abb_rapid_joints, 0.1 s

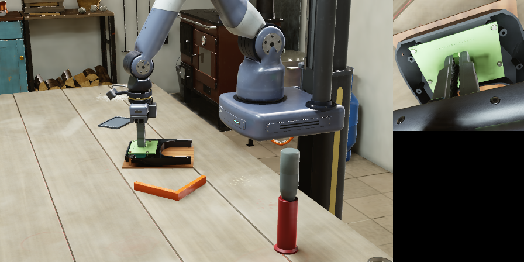R joints -5 47 103 0 31 -154, 446 30 48, -1 0 -100, -36 -93 0, 6. Torso joints 510. Base. Camera 882 1631 604, -34 -89 -30, -94 35 -1
MoveAbsJ [-4.5,46.8,102.9,-0.2,30.8,-154.2], vmax, fine, tool0;
g_MoveTo 6.1;
Set_torso [510.0];
Set_base [0.0,0.0,0.0];

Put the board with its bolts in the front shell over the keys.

MoveAbsJ [-4.5,47.6,102.8,-0.2,29.9,-154.2], vmax, fine, tool0;
g_MoveTo 5.4;
Set_base [-0.1,0.0,0.0];
